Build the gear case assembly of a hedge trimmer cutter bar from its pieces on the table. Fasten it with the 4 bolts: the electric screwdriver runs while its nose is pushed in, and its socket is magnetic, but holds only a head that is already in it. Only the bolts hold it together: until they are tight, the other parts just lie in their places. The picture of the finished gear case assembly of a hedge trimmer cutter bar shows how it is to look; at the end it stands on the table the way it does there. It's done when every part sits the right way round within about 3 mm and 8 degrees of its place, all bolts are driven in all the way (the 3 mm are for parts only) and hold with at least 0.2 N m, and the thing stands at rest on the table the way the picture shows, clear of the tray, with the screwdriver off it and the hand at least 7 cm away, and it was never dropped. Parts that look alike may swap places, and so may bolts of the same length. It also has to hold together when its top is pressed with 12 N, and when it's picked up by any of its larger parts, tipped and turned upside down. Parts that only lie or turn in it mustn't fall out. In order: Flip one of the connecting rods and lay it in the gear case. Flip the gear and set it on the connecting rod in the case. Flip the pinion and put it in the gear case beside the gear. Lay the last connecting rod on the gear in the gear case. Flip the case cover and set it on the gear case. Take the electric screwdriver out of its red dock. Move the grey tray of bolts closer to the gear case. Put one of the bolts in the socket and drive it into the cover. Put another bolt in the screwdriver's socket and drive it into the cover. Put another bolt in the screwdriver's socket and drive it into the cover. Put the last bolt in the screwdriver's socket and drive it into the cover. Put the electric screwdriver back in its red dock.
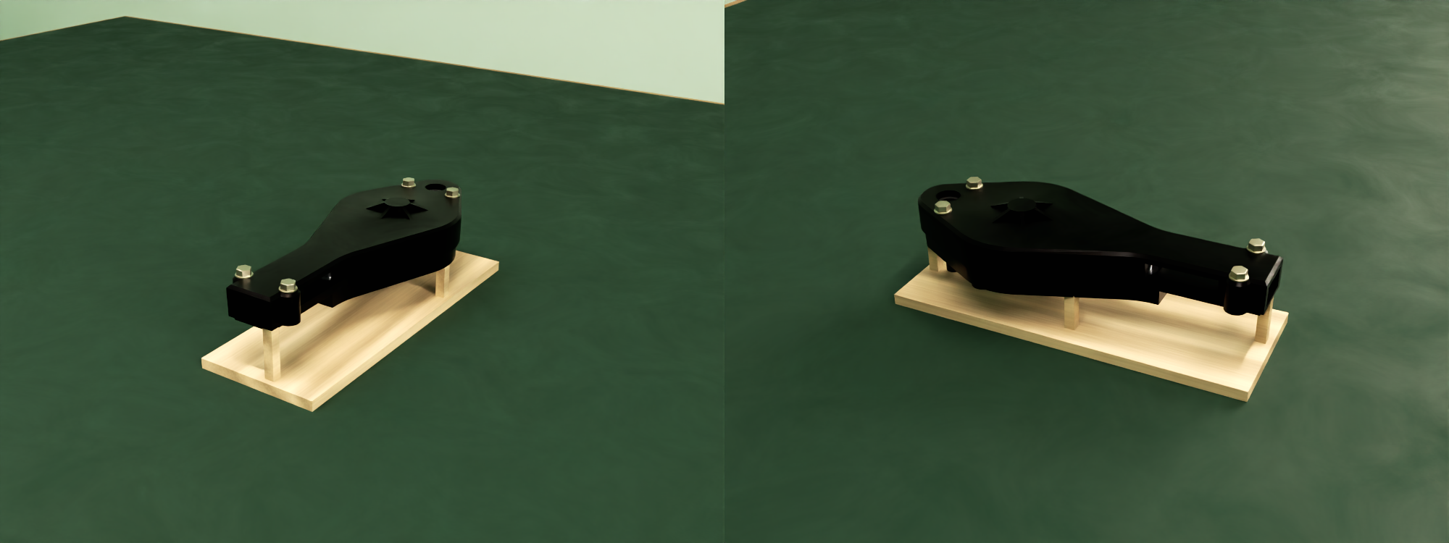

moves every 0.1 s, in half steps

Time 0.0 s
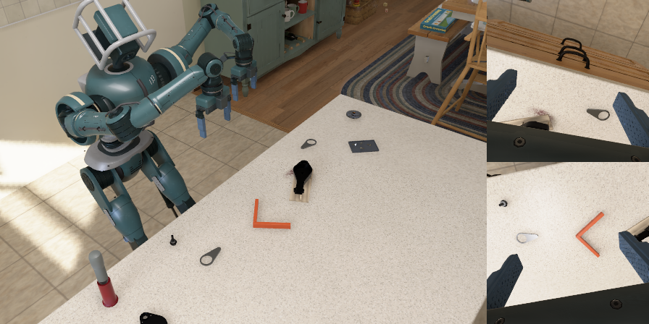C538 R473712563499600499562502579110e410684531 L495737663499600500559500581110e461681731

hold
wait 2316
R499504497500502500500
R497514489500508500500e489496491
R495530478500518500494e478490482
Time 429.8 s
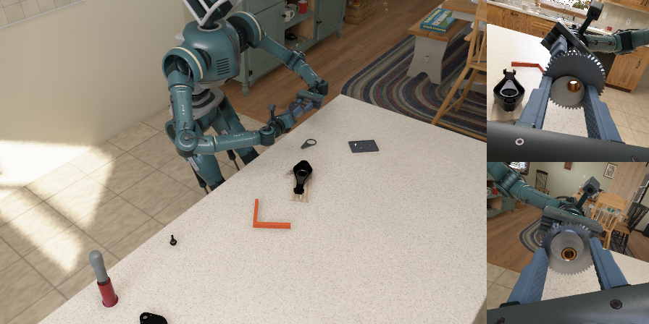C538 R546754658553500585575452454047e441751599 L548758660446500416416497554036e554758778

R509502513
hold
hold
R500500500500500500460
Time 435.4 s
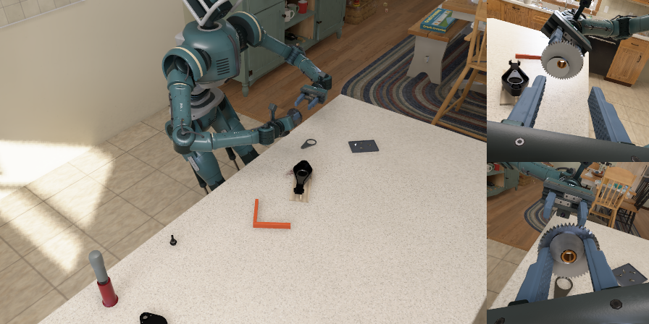C538 R545757649552519583580455460036e439744595 L554758672446506416416497553049e554755786

R508520460471502524500 L523512562528500482500
R509522463470502526500 L512516552531500481500
R509520463469502523500e524446484 L506516546532502480500
R507520462469500523500 L506518546532502480500
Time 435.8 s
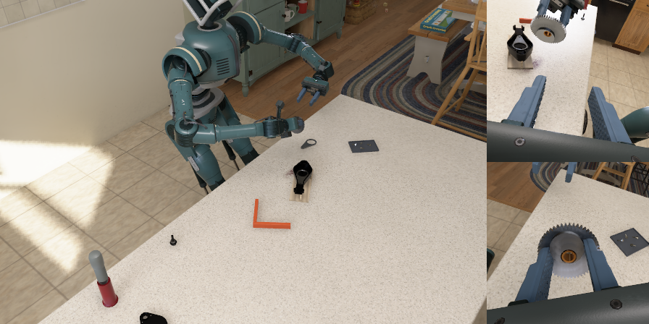C538 R547762641548546575587462468036e443734591 L557762683449531420415498553049e557743795

R506520461469502523500 L507518549533500478500
R506520461469502523500 L505518548533500478500
R507520459469502523500 L505516548533500478500
R507518459469502523500 L507516549532500480500
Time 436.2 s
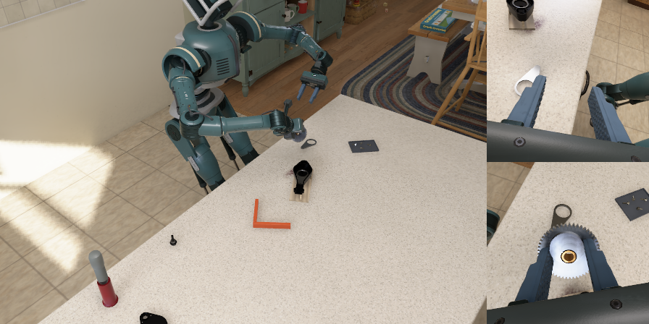C538 R548767633538569562592471475036e449725590 L558765694456556430415498553049e557734801

R507518459469504523500 L507516552532500480500
R507518459469504523500 L509514553532502480500
R508518458469502523500 L510512551533502478500
R508516458469502523500 L511512550533500478500
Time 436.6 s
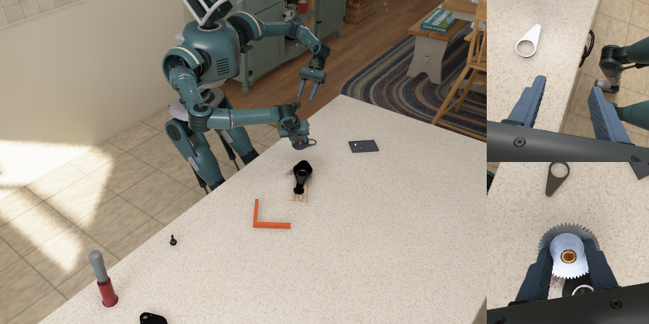C538 R549771624526586543596482479036e457719591 L560768704466577446415499553049e557728805

R506516457467504522500 L511512550533500481500
R503516457467504522500 L509512550533500481500
R503516457467504522500 L509512553533500478500
R504518455470504521500 L508514555533500478500
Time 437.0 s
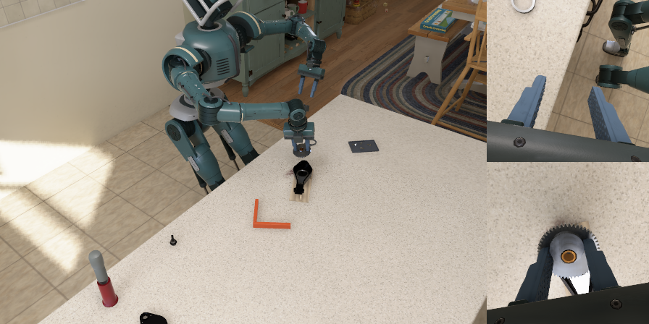C538 R550775614512597521597493479036e466714594 L562770715479591466415500552049e557724806

R503528457470504521500 L508514555532500480500
R503536457470502521500 L510512551532500480500
R500542469476502516500 L510510551532500480500
R500544481485502509500 L507508552532500480500e505490496
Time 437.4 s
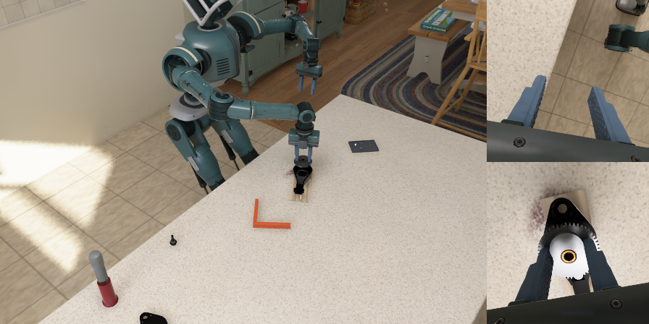C538 R550783607499600503597501477036e475713599 L564772726493599487415501552049e557723807

R499542494e514510509 L507504542527500484500
R501534498 L507502530519500488500
R500518500 L504502517510502495500
hold
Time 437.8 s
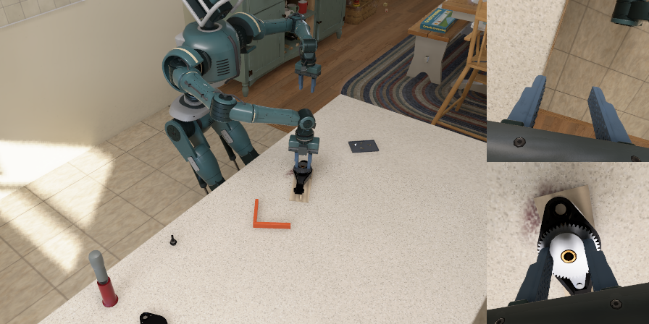C538 R550789606498600502597502477036e476715600 L565773732500600499415500553049e558722806

hold
hold
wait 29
R502500501
R503504499
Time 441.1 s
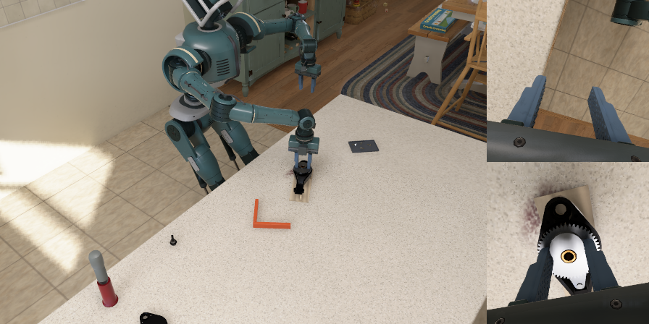C538 R550789606498600502597502477036e476715600 L565773732500600499415500553049e558722806

R503504499
hold
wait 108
R499502502
R499506502
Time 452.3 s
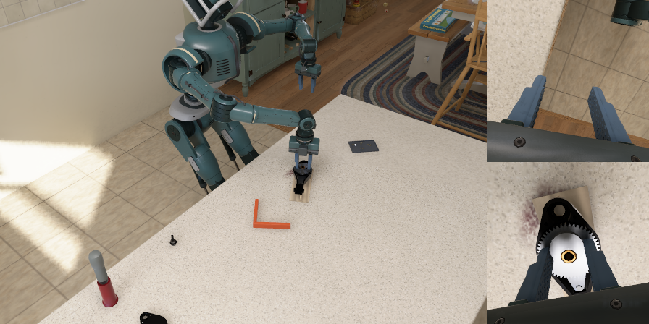C538 R550790606498600502597502477036e477716601 L565773732500600499415500553049e558722806

R498506499
hold
hold
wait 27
R499500502
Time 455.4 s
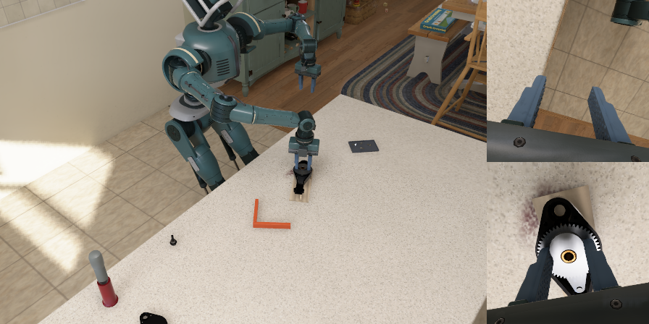C538 R550791606498600502597502477036e477716601 L565773732500600499415500553049e558722806

R499504502
R500508500
R500510500
R500508500
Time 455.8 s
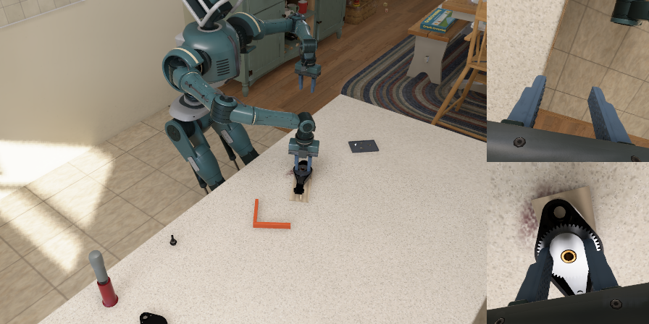C538 R550793606498600502597502477036e477717601 L565773732500600499415500553049e558722806

R500504500
hold
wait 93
R500500500500500500514
R500500500500500500504
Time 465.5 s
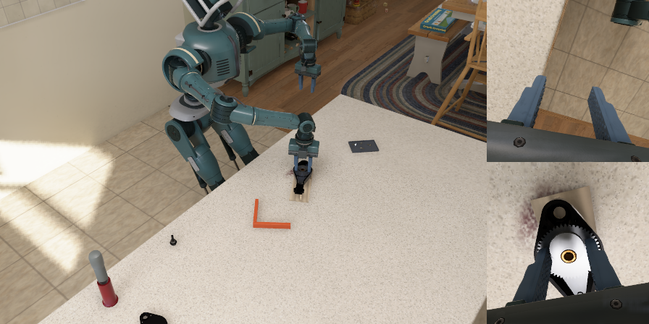C538 R550793606498600502597502477042e477718601 L565773732500600499415500553049e558722806

hold
hold
R500494500
R499486502
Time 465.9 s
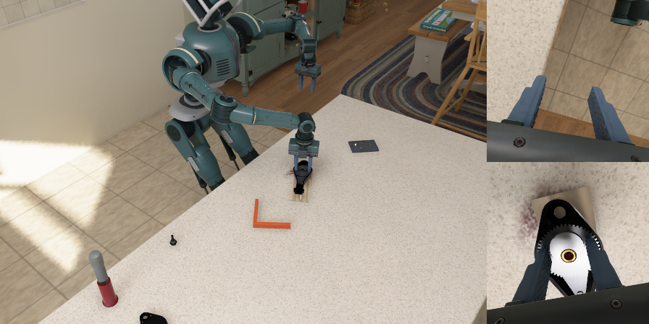C538 R550792606498600502597502477040e477717601 L565773732500600499415500553049e558722806

R500470500
R498456499
R499452497
R500462500
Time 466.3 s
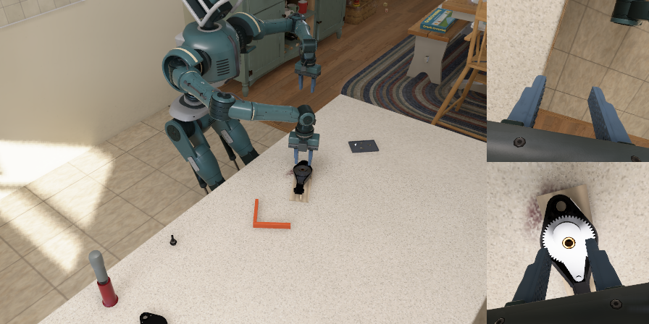C538 R550784606499600502597502477040e476714600 L565773732500600499415500553049e558722806

R500478500
R502490501
hold
hold
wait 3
